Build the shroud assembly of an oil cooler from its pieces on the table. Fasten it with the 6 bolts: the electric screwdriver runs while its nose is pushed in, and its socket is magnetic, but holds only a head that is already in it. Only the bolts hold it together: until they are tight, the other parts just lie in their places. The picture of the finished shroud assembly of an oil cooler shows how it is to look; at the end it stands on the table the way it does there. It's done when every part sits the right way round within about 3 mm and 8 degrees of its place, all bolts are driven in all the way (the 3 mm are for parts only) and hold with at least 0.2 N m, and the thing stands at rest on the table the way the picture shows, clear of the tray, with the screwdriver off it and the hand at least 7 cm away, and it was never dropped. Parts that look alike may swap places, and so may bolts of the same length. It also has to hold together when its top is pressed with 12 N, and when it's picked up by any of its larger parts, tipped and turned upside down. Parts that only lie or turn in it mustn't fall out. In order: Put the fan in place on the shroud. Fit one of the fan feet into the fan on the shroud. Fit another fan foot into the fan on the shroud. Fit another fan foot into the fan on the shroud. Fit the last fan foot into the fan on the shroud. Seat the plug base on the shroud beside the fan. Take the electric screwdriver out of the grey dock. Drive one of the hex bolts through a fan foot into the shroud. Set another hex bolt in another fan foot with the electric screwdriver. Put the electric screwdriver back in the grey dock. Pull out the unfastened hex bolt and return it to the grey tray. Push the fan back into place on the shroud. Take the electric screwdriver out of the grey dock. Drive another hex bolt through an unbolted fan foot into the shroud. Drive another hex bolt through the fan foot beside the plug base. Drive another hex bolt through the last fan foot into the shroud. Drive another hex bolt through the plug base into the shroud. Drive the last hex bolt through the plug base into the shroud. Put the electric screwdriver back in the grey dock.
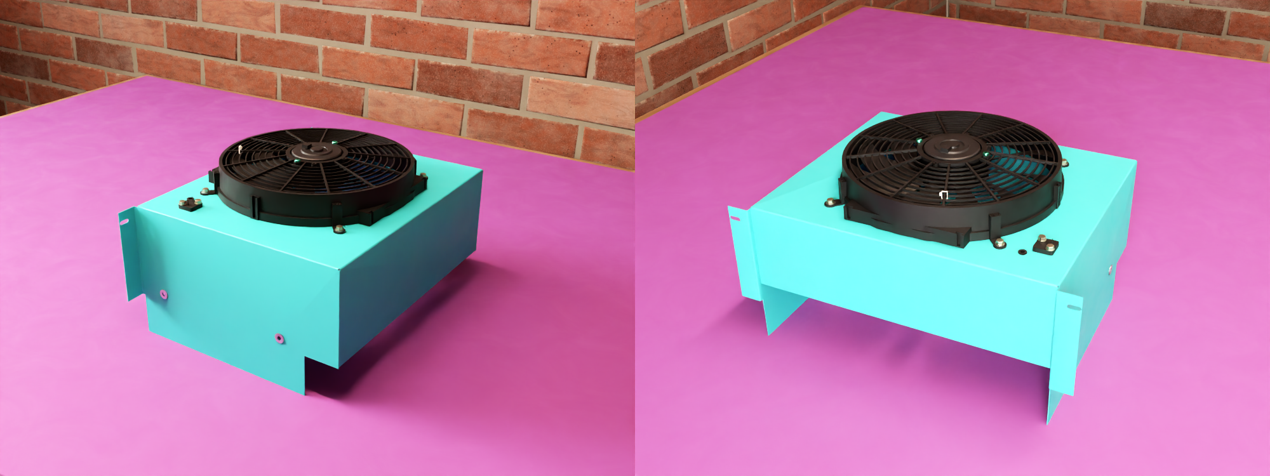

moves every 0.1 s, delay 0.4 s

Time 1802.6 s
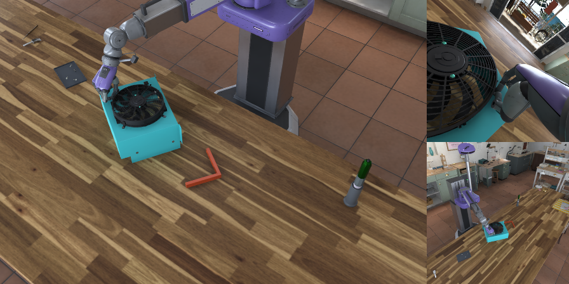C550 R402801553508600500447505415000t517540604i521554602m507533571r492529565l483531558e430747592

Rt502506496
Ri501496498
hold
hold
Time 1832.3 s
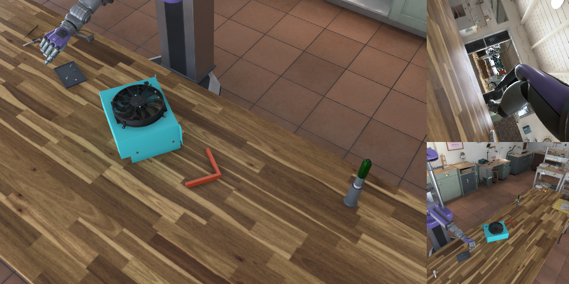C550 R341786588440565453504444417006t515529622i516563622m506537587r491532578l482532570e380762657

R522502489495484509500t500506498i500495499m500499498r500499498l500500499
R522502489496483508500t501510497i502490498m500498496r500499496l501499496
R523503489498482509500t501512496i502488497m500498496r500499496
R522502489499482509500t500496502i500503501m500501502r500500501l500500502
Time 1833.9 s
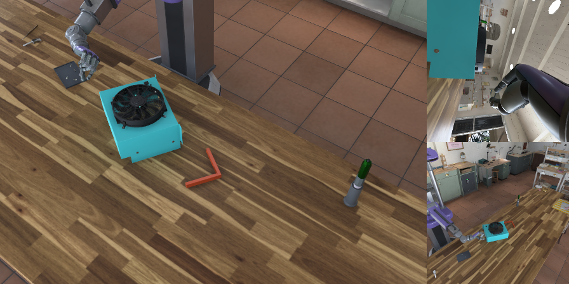C550 R380787567490532406587457476001t515533622i516562622m506537587r491531578l482533570e371772640

R513499491502483508500
R513499492502482508500
R513500492502482508500
R513500492502482508500
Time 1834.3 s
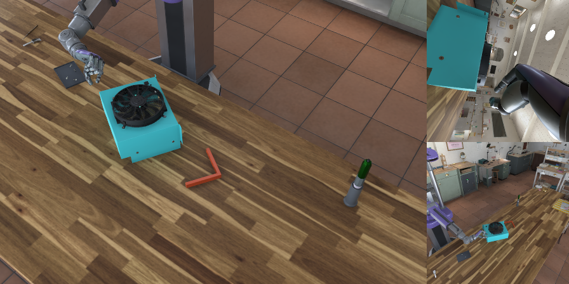C550 R388788563511534407595468499001t515533622i516562622m506537587r491531578l482533570e367770629

R513500493502483508500
R511500494503483508500
R511501494503482508500
R510502494503482508500
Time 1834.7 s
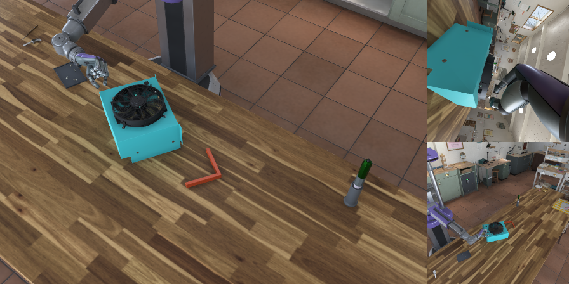C550 R394788559530539413595479523001t515533622i516562622m506537587r491531578l482533570e364766616

R508501494503483508500
R507502495503483508500
R506502495503483508500
R505502497502486507500
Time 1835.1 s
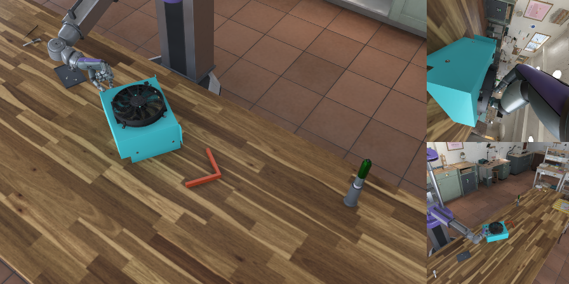C550 R400790557545547424588489546001t515533622i516562622m506537587r491531578l482533570e364762602

R503501498502490505500
R502500500501495503500
hold
hold
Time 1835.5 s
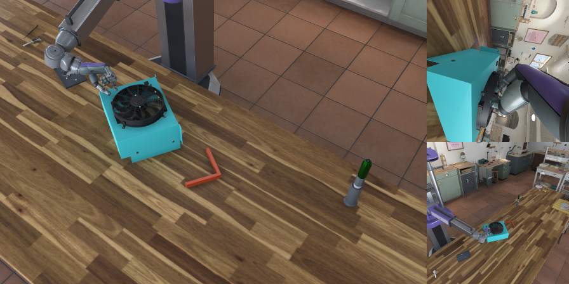C550 R403791555556556439576496565001t515533622i516562622m506537587r491531578l482533570e365758588

R499499501500500500500
hold
hold
hold
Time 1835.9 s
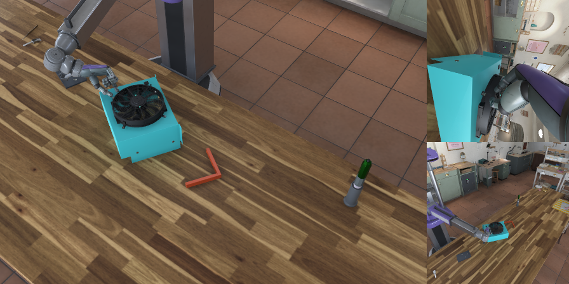C550 R404792554558558443571498570001t515533622i516562622m506537587r491531578l482533570e366757586

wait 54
Rt500494500i499506501
hold
hold
hold
hold
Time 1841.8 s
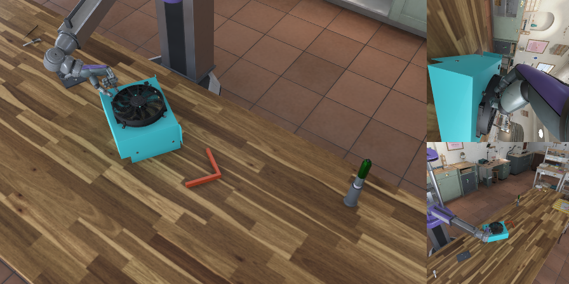C550 R404792554558559443571498570003t515532622i516564622m506537587r491531578l482533570e366757586

hold
Rt500505500i501496500
Rt500507499i501494499
hold
Rt500503500
Ri500502500
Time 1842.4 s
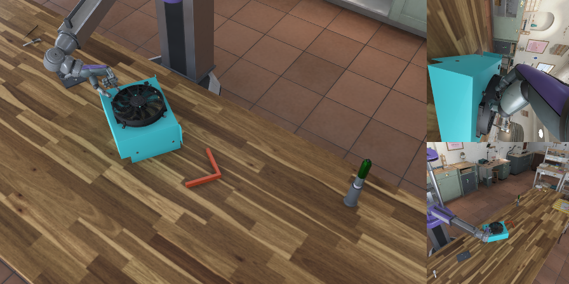C550 R404792554558559443571498570009t515528622i515567623m506537587r491531578l482533570e366757585

hold
Ri499503501
Ri500499500
Rt500502499i500502500
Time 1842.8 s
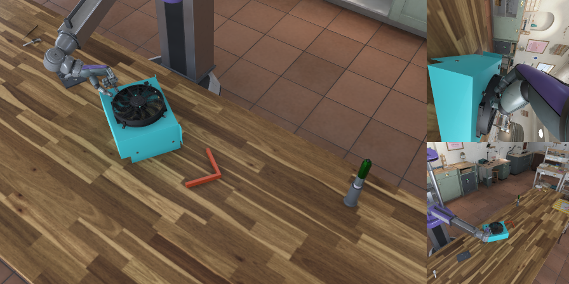C550 R404792554558559443571498570001t515534622i516562622m506537587r491531578l482533570e366757586

Rt500507498i500499500m500499498r500500498l500500499
Rt501511496i501495499m500498496r500499496l501499496
Rt501511496i501491498m500498496r500499496
Rm500498496r500499496l501499496
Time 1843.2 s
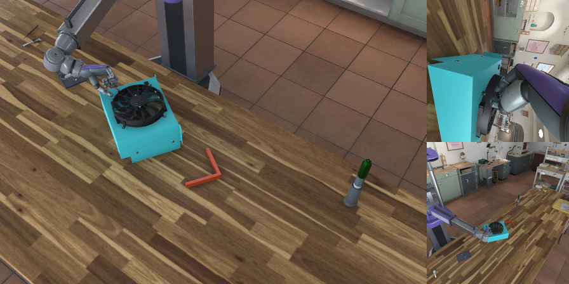C550 R404792554558559443571498570001t515534622i516564622m506537587r491531578l482533570e366757586

Ri500497499m501498496r500499496l501499496
Rt500503499i500499500m501498496r500499496l501499496
Rm501498496r500499496l501500496
Rm500498496r500499496l501500496
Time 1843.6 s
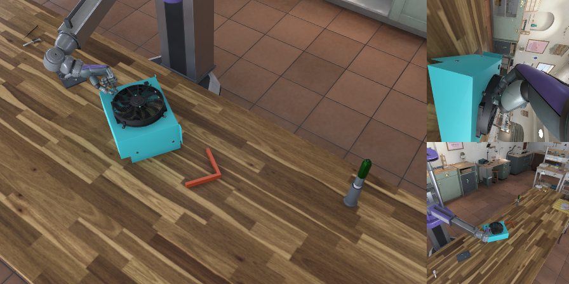C550 R404792554558559443571498570000t516544619i517557621m506535584r491530575l483532566e366757586

Rm500498496r500499496l501500496
Rm500499496r500499496l500500497
Rm500499496r500500496l500500498
Rm500499496r500500496
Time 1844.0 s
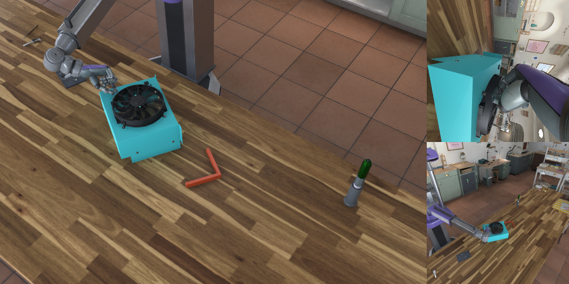C550 R404792554558559443571498570000t517544619i517557621m507535582r492529570l484531561e366757586

Rm500499496
Rm501499496r500500497
Rm501499496
Rm500499496r500501498
Rm500499496
Rm500499496
hold
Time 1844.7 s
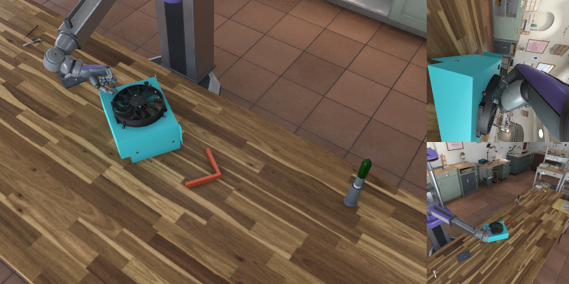C550 R404792554558559443571498570000t517545619i516557621m507533575r492528565l484531557e366757586

Rm500500498
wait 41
Rt500498500i500501500m500500503r500500501l500500502
Rt499491502i499504501m500499507r500500503l500500508
Rt499486503i499507501m499503514r499502510l499501512
Rt499488503i499506501m500502509r499501507l499501508
Rm500502505
Rm500502505r500501503l500501502
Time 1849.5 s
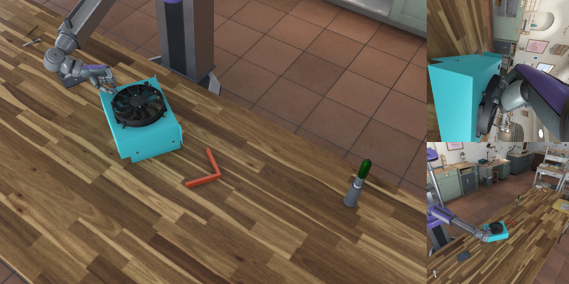C550 R404792554558559443571498570000t516544619i516558621m507533572r492529565l483531557e366757586

Rr500501503l500501502
Rt500502500i500499500r500501503l500501504
Rt500504500i501496499
Rt500505499
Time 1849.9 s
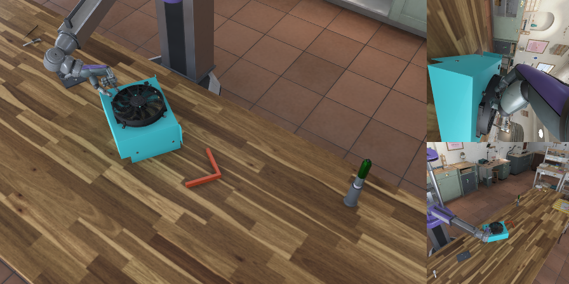C550 R404792554558559443571498570004t515531622i515565623m507534582r491530574l482531566e366757586

Rt501508497i501492498m500499497r500499497l501499498
Rt501510496i501490498m500498496r500499496l502499496
Rm500498496r500499496
Rm500498496r500499496l502499496
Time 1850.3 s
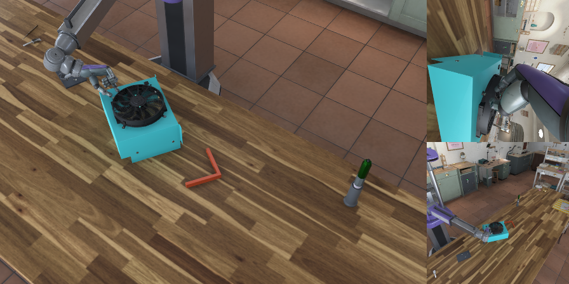C550 R404792554558559443571498570001t515533622i516562622m506536587r491531578l482532570e366757586

Rt499494503i499507501m500501503r500501503l499500502
Rm500501503r500501503l499502505
Ri499506501l499502505
Rm500501502r500500501
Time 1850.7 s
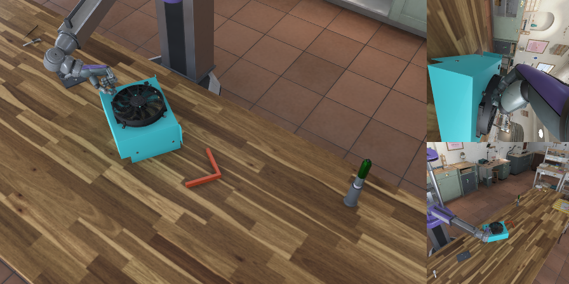C550 R404792554558559443571498570000t516541619i517554620m506534583r491530575l483531566e366757586

hold
Rt500499500m500501501l500500501
hold
hold
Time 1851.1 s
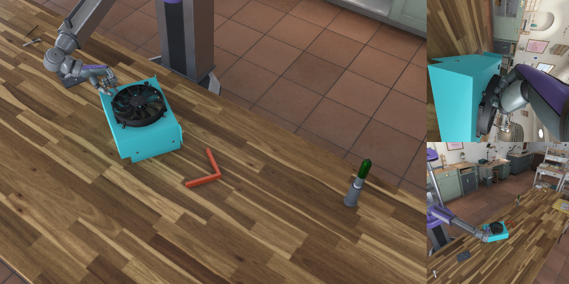C550 R404792554558559443571498570000t515535622i516561622m506536586r491531578l482533570e366757586

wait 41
Rt500497501i499503501
Rt500492500i499507501
Rt500493500
hold
hold
hold
Rt500501500i500499500
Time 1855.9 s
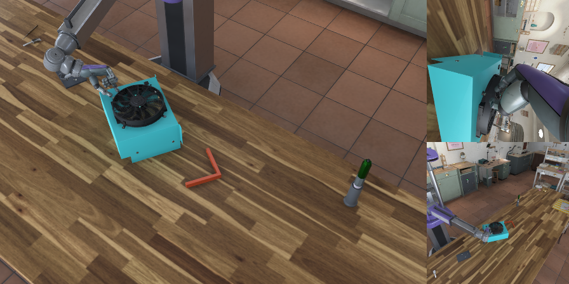C550 R404792554558559443571498570008t515529622i515567623m506536587r491531578l482532570e366757586

Rt500505500i500495499
Ri501494499
Rt500505500i500497499
Rt500504500i500501500
Ri499503501
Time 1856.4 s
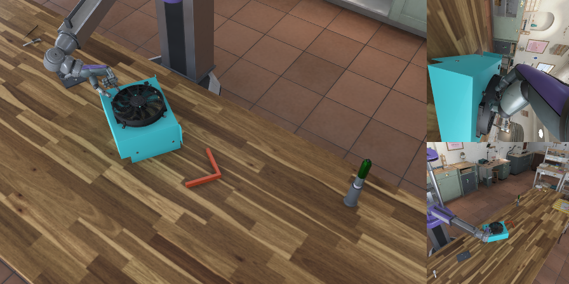C550 R404792554558559443571498570007t515529622i515566623m506536587r491531578l482532570e366757585

Rt500501500i500501500
Rt500503499i500502500r500500499
Rt501508497i501496499m500499496r500499497l501499497
Rt501512496i501492499m500498496r500499496l502499496
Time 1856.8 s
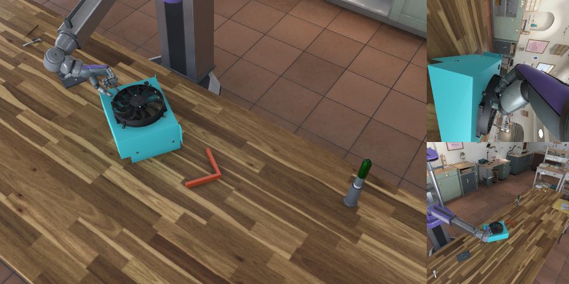C550 R404792554558559443571498570001t515534622i516564622m506536587r491531578l482532570e366757586

Rt501509497m500498496r500499496
Rm500498496r500499496l502500496
Rt499491503i500503501m500501503r500501503l499500502
Rm500501503r500501503l500500504
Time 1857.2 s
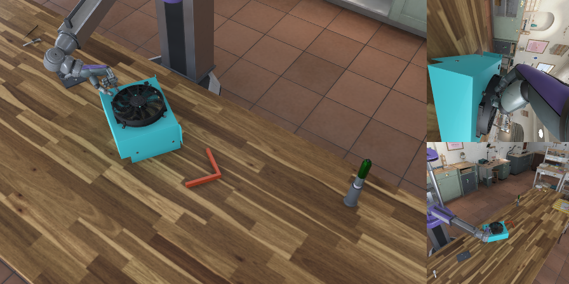C550 R404792554558559443571498570000t516541619i516561622m506535584r492530576l482532568e366757586

hold
Rm500501502r500501501l500501502
Rl500501502
Rm500500501
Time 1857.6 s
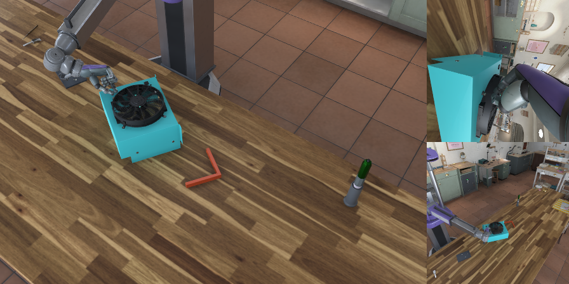C550 R404792554558559443571498570000t516537621i517560622m506536585r492531576l482531567e366757586

Rl500501502
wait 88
R499501501
R498505500
R498507499
R498507499
R498505499
